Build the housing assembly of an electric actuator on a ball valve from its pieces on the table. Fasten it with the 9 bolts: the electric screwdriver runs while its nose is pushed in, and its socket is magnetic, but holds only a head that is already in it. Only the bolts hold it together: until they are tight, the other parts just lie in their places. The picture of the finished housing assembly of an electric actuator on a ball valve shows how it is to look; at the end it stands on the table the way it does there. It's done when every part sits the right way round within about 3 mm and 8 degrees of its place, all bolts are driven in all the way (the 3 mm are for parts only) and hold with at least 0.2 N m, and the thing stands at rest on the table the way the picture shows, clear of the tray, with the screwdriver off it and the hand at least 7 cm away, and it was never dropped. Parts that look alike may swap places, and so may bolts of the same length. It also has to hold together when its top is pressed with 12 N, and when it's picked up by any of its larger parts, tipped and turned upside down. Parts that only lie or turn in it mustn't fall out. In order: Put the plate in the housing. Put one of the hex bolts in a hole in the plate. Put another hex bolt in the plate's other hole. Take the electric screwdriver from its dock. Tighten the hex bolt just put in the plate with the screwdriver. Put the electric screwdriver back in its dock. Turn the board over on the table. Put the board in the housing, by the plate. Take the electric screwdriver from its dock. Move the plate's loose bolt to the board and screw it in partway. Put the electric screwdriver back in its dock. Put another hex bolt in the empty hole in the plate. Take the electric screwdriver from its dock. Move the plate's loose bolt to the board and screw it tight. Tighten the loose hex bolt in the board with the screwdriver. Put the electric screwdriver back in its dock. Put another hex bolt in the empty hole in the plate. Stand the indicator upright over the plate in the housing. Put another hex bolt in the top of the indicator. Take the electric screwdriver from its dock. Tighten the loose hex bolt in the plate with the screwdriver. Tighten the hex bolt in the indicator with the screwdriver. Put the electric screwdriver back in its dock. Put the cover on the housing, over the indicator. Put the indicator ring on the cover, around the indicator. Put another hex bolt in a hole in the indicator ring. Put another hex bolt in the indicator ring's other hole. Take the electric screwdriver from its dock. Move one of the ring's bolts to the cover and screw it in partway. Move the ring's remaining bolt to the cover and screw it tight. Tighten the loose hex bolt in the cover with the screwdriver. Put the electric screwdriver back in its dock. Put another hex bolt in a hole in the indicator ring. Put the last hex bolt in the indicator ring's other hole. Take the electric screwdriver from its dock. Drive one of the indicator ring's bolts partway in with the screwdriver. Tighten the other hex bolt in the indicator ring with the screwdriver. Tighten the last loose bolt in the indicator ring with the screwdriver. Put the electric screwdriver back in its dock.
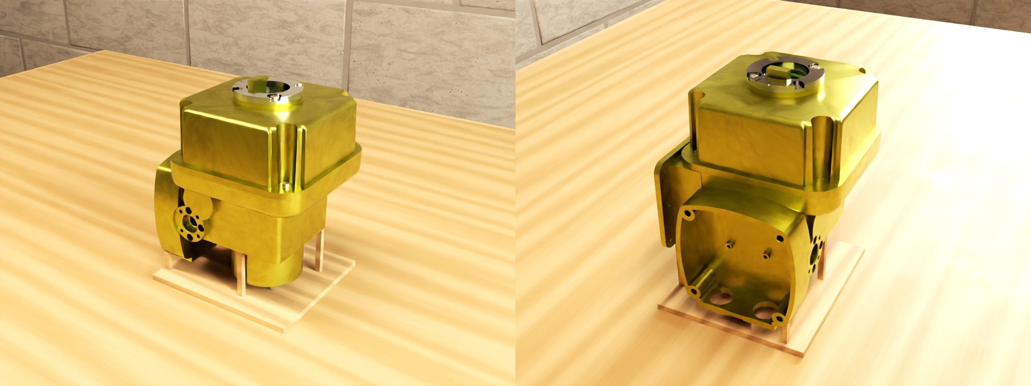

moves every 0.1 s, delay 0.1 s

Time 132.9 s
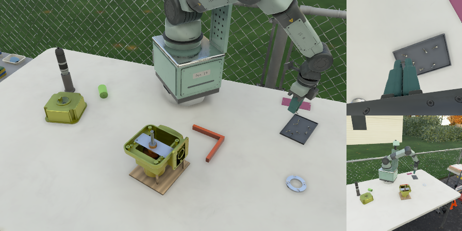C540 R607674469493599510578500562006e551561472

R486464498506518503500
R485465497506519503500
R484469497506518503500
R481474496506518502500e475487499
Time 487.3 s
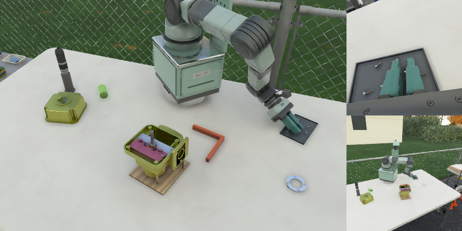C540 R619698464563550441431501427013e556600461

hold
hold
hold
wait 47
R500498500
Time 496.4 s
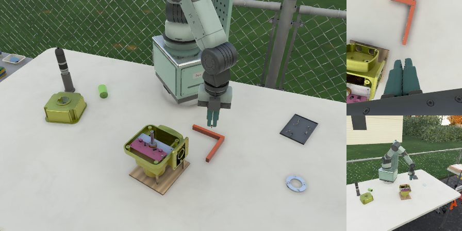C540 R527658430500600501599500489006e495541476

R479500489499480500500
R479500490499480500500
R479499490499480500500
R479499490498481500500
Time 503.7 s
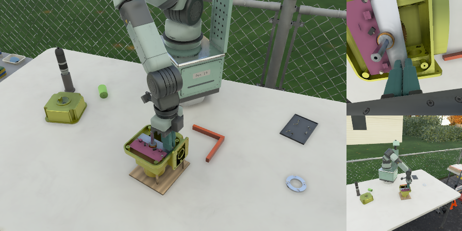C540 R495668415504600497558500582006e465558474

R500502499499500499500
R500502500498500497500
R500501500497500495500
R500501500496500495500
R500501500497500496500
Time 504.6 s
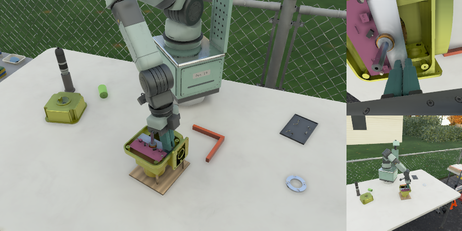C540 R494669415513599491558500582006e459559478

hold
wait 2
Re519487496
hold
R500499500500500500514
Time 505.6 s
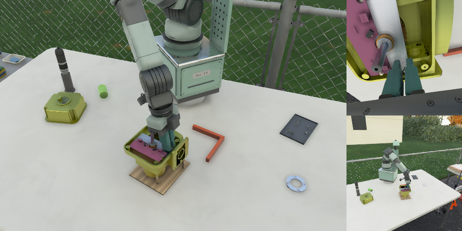C540 R495669415514599491558500582010e464556477

hold
hold
hold
hold
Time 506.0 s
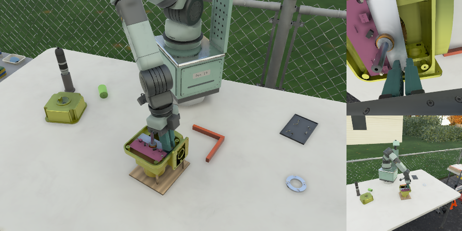C540 R494669415514599491558500582010e464556477

hold
hold
hold
hold
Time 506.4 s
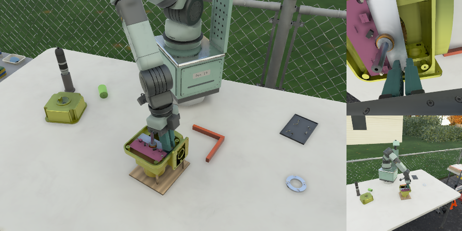C540 R494669415514599491558500582010e464556477

hold
hold
hold
hold
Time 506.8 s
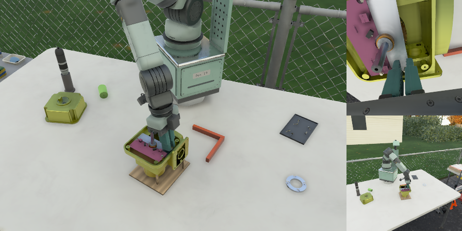C540 R494669415514599491558500582010e464556477

hold
hold
hold
hold
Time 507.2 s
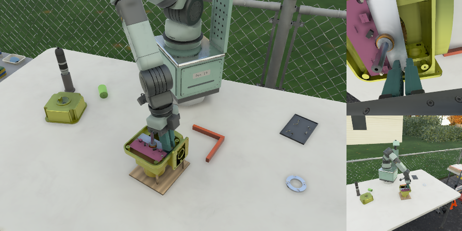C540 R494669415514599491558500582010e464556477

hold
hold
hold
hold
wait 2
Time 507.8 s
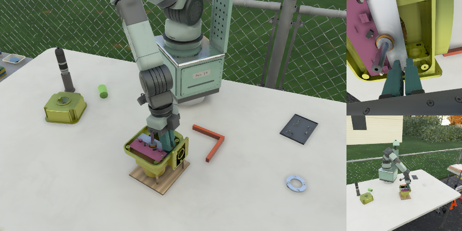C540 R494669415514599491558500582010e464556477

hold
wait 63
R500496500
R499490500500500500504
R498481502500502500500
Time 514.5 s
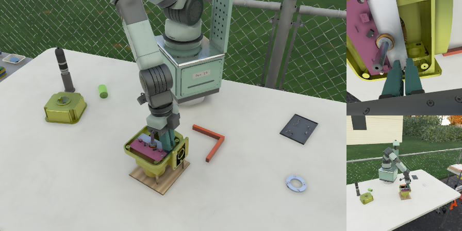C540 R494668415514599491558500582010e464555477

R496473505500505500505
R492463508501510501500
R489456511501515501504
R485456514501517501500
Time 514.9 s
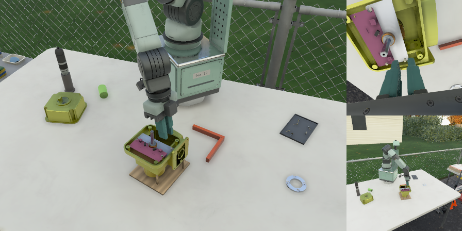C540 R492655418512599490566500576019e465548483

R481462518501517501503
R476472524501517500500
R472482529502517500503
R468491534502517501500
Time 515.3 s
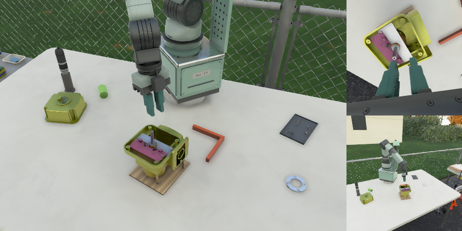C540 R483641426508599488582500557025e468535497

R465496537502517501500
R462499538501518501500
R462500538501518500505
R463501539502517500500
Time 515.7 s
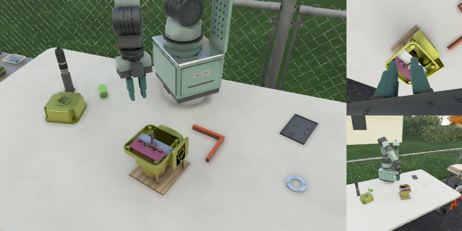C540 R469639442504599488594500534030e470529509

R464501539502517500500
R463500538502517501500
R464500538502517501505
R463500540502517500500
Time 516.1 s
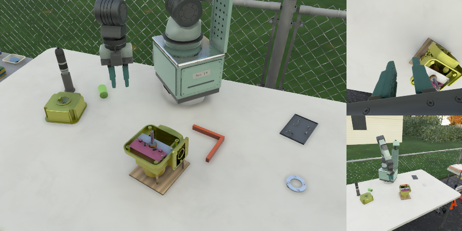C540 R454639458501600490600500510035e471525519

R461499541501517500500
R460499541501517500500
R460499540502517500505
R460499541502518500500
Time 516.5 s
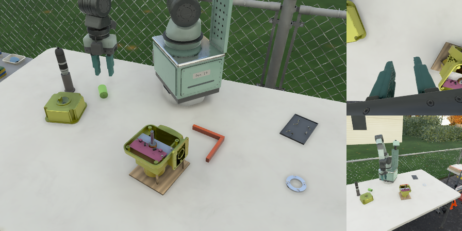C540 R438639475499600492599499485040e471523527

R462500540502517500503
R462501539502517500500e489504515
R463501538502517500500
R463500539501518500500
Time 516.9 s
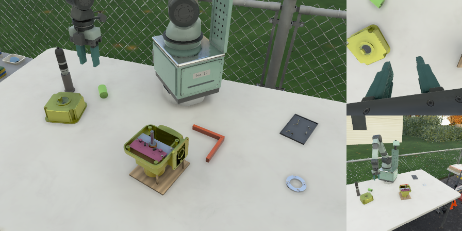C540 R422639492498600494592500461043e468524533

R464500538501517500505
R464500538501517499500
R463500539502517499500
R464499538502517499500
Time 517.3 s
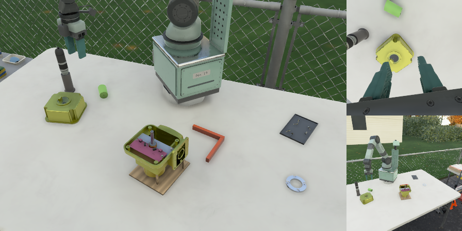C540 R406639508498600496579499439048e463527539

R464499538501517500505
R463500540501518500500
R464501539501517499500
R466502537501516499500
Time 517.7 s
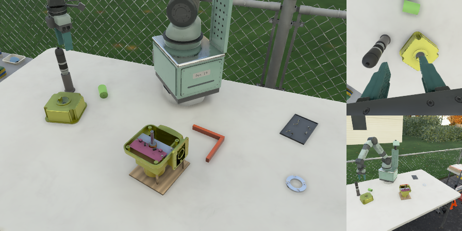C540 R391639524499600499561500421053e456531544

R470502531501514499503
R476506524501512500500
R484511517501510500500
R492513508500506500500
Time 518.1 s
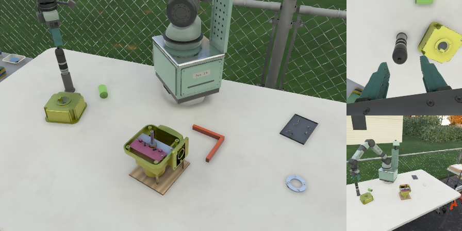C540 R380640537500600500545500411056e449537547

R497512503
hold
R501502500
R500500500
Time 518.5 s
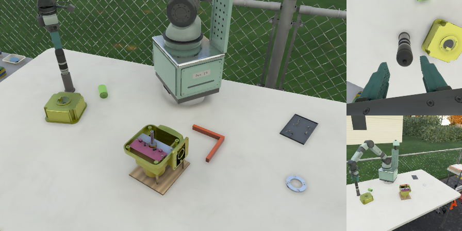C540 R379644538500600500542500409056e446540548

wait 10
R500501500
R500503500
R500507500
R500511500
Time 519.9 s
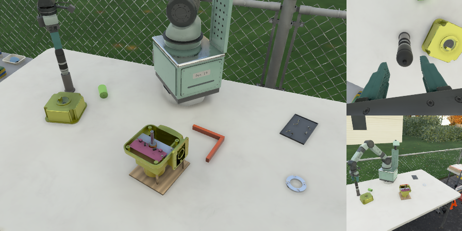C540 R379645538500600500542500409056e445540548

R500514500501500499500
R501516500
R501519499
R501523500
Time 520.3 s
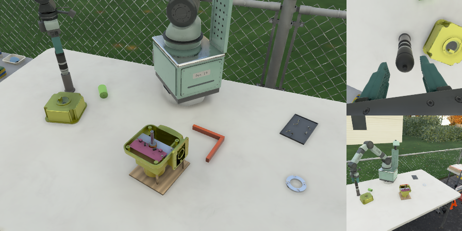C540 R379650538501600500542500409056e443542548

R501527501
R500528501e487515504
R500524500
R500515500
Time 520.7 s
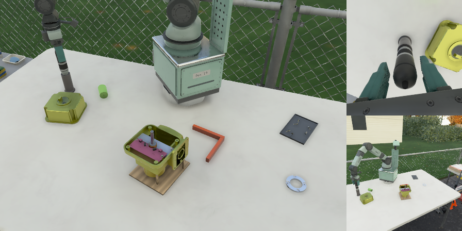C540 R379661538501600500542500409056e438547548

R500508500
R500504500
hold
hold
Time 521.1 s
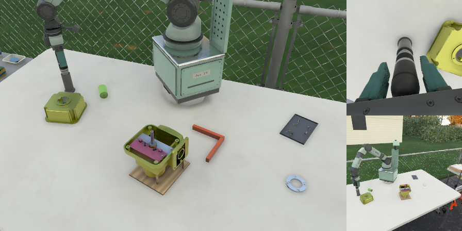C540 R379666538501600500542500409056e436550548

R500500500
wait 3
R500500500500500500460
R500500500500500500460
R499500500500500500460
R500500500500500500460
R500500500500500500462
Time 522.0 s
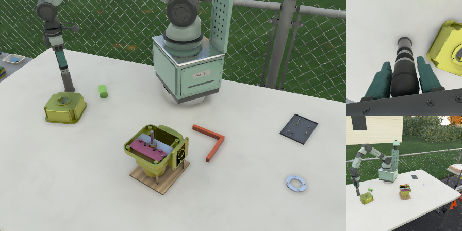C540 R379666538501600500542500409038e436550548

hold
hold
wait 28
R500498500
R500493500
